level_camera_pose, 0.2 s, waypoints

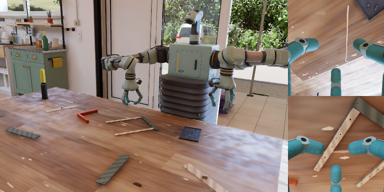R -69 442 1288, 0 100 0, 41 0 -91, 40, tips 0 -28 133, 24 14 133, -24 14 133. L 389 363 1073, 0 100 0, -85 0 53, 60, tips 0 38 147, 33 -19 147, -33 -19 147. Base. Camera 536, 1 29 96, 100 -3 0
R483611572500600500541500409040t500500500i500500500m500500500 L597591518500600500415500553060t500500500i500500500m500500500 B500500500

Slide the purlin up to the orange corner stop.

R480621568500600500541500409040t500499501
